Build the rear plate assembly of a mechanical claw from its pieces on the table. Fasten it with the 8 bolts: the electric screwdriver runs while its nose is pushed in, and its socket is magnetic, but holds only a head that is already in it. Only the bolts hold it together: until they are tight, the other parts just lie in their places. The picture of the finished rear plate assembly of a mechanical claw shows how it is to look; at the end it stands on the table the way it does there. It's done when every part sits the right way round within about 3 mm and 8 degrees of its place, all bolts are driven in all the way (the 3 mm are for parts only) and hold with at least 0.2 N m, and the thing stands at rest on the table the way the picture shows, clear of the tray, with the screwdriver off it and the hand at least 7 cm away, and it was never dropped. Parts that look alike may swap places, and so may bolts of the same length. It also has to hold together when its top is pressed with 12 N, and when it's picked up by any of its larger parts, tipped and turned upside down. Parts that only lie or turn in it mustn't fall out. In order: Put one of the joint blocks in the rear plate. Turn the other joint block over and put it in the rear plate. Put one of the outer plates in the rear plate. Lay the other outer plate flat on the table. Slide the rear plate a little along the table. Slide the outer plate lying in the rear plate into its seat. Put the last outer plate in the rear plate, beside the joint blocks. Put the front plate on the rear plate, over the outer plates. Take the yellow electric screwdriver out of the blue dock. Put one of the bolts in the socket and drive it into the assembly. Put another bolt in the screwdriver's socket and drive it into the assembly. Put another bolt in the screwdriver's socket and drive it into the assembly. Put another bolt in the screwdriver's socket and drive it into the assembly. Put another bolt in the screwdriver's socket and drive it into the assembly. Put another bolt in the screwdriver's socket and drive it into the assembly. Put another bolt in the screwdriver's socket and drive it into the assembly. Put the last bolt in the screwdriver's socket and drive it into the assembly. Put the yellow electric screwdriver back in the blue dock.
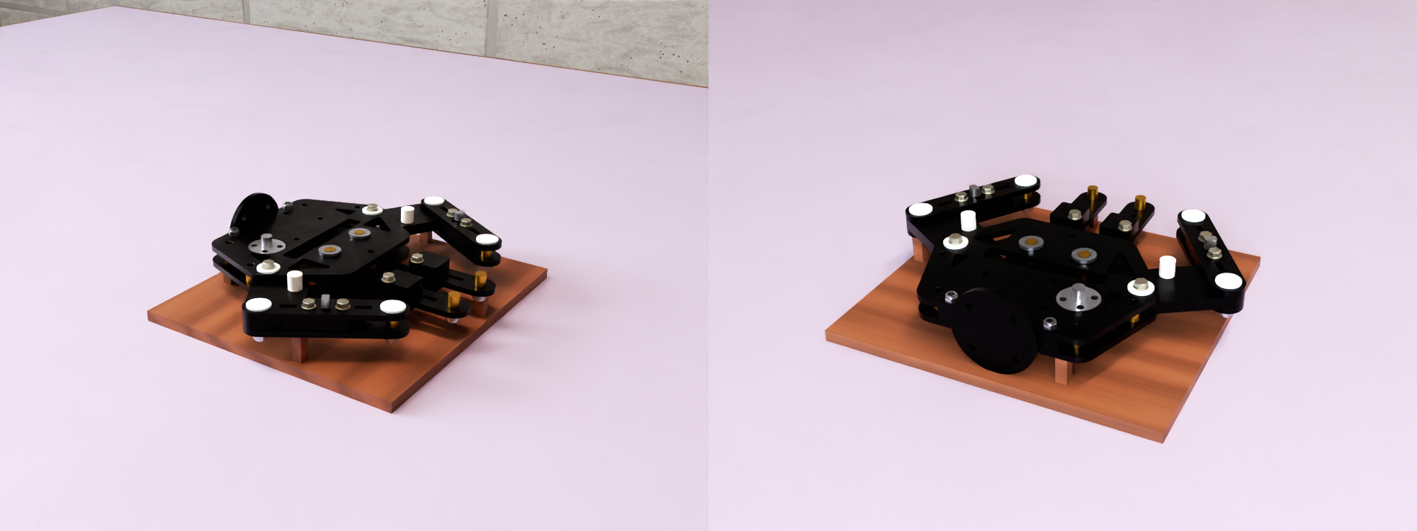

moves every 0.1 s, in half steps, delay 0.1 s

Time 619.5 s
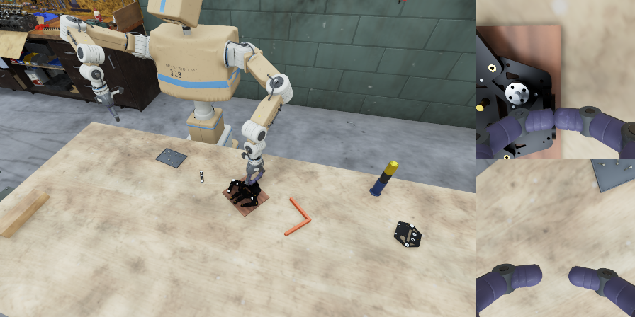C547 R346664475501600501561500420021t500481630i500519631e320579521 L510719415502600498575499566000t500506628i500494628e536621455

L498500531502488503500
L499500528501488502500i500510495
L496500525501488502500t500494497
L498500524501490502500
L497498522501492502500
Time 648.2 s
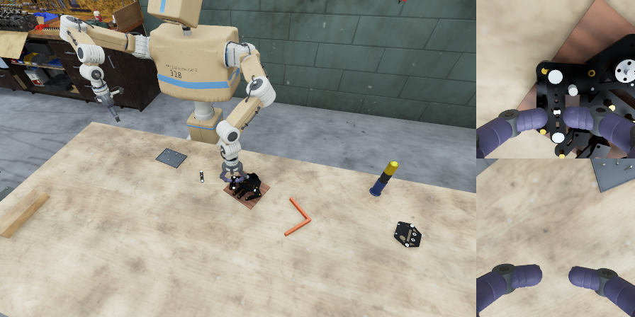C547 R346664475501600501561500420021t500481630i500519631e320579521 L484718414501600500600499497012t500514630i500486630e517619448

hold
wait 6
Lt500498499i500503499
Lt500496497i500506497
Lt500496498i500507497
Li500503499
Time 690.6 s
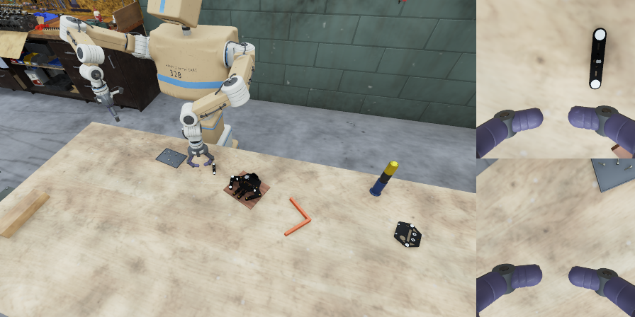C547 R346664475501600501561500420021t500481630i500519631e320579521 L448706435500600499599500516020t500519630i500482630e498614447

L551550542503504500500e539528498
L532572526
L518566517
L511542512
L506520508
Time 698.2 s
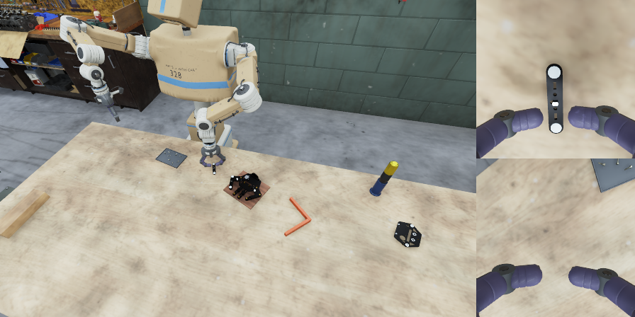C547 R346664475501600501561500420021t500481630i500519631e320579521 L458722443500600500599500513020t500519630i500482630e504623447

L500528503500502500500
L501522502
L501512502
hold
hold
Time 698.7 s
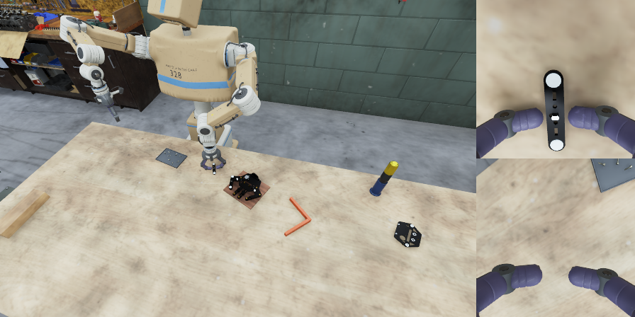C547 R346664475501600501561500420021t500481630i500519631e320579521 L458727443501600500599499512020t500519630i500482630e502628448

hold
hold
hold
hold
Lt500501501
hold
L501500502
hold
hold
L501498502
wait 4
Le505516504
hold
hold
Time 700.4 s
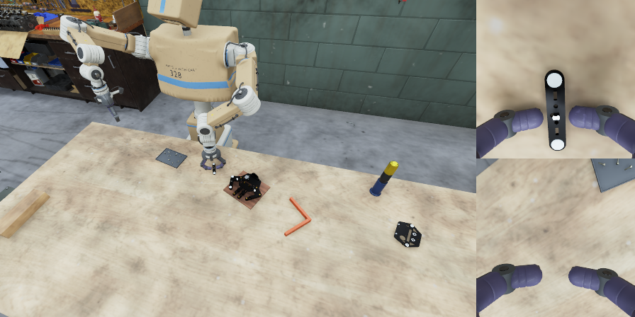C547 R346664475501600501561500420021t500481630i500519631e320579521 L458727443501600500599499512021t500519630i500482630e503629448

hold
Lt500499500
Lt500497499i500503499
Lt500496498i500506497
L501500502t500496498i500507497
Lt500498499i500503499
Lt500498500i500503500
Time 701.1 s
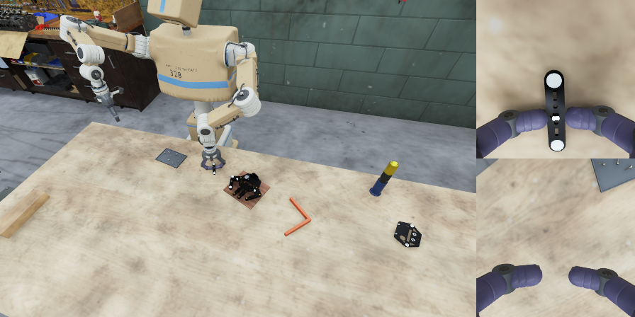C547 R346664475501600501561500420021t500481630i500519631e320579521 L458728443501600500599499512011t500515628i500487628e503630448

Lt500498500
Lt500497499i500504499
L501500502t500496499i500505498
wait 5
L501498502
hold
L501500502i500506498
hold
hold
hold
Li500506497
Le518558517
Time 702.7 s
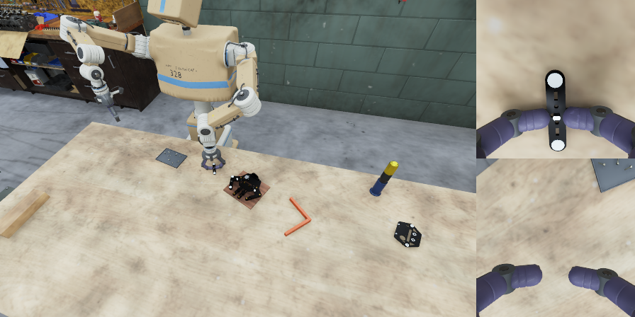C547 R346664475501600501561500420021t500481630i500519631e320579521 L458728443501600500599499512010t500514629i500487629e503629448

hold
Lt500495498
L502500503t500496499i500507497
hold
L501494502
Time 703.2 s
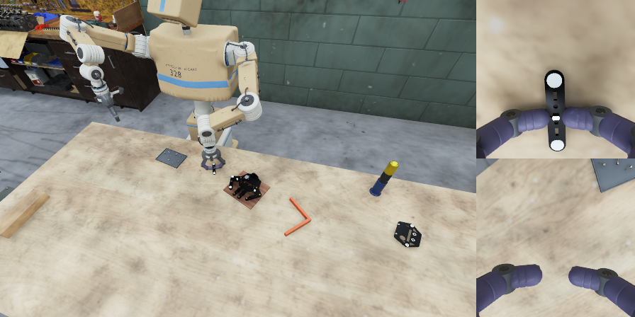C547 R346664475501600501561500420021t500481630i500519631e320578521 L458728443501600500599499512010t500514629i500487629e506637450

L501488502499500498500e494488495
L500482503
L500480503e495478494
L501478502
L501480502e496478495
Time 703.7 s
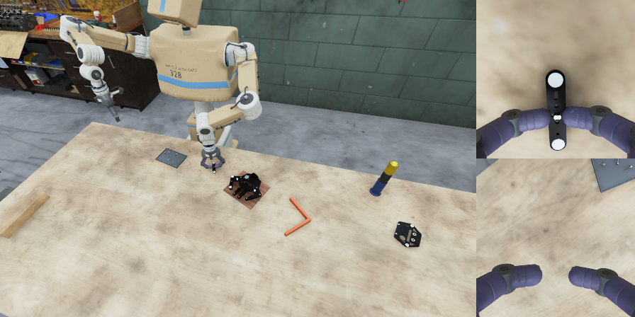C547 R346664475501600501561500420021t500481630i500519631e320579521 L458724443501600499599499512010t500514630i500488629e505633449

L501484502
L501490502e495482496
L501494502
hold
hold
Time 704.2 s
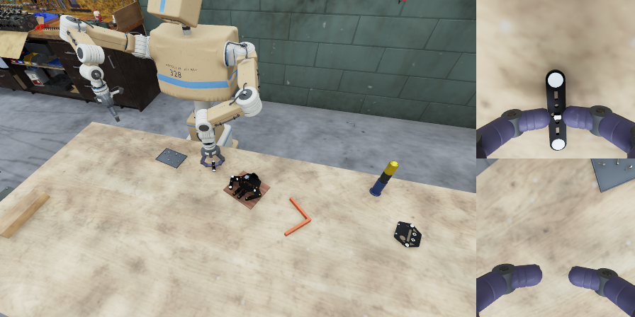C547 R346664475501600501561500420021t500481630i500519631e320579521 L458722443501600500599499512010t500514630i500488629e505629448

hold
hold
hold
hold
Lt500495497
hold
hold
hold
hold
hold
hold
hold
Li500506497
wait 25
L503490500
L508472497e504472495
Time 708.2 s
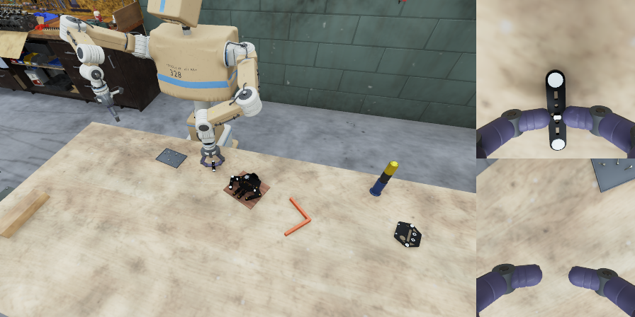C547 R346664475501600501561500420021t500481630i500519631e320579521 L458721443501600500599499512010t500514630i500488630e505629448

L513452490500502500500
L521434482500504500500e518438494
L531428472500512500500e525428496
L544438462500526500500
L551456454502540499500
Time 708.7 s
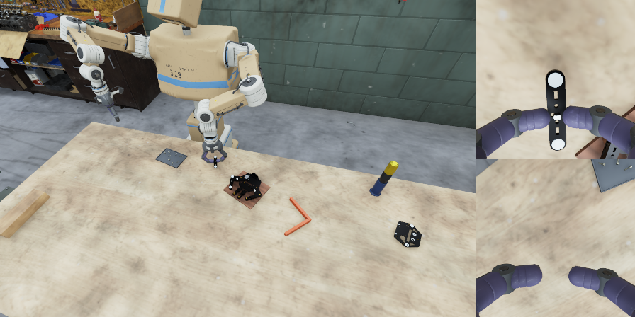C547 R346664475501600501561500420021t500481630i500519631e320579521 L464706437501600499600499502010t500514630i500488630e512614447

L554476449502546499500
L553490448500550500500
L553496448500552500500
L552498449500554500500
L552498449500554500500
